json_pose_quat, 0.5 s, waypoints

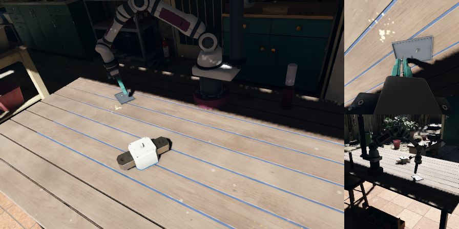R 161 -401 51, -10 12 -99, -68 -74 -2, 6. Camera 872 454 650, -63 -51 -59, -54 83 -14
{"arm": {"position": [0.161, -0.401, 0.051], "rotation": [0.038, -0.929, 0.362, 0.067], "gripper": 0.006}}

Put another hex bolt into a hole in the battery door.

{"arm": {"position": [0.263, -0.258, 0.082], "rotation": [0.211, -0.807, 0.504, 0.222], "gripper": 0.003}}
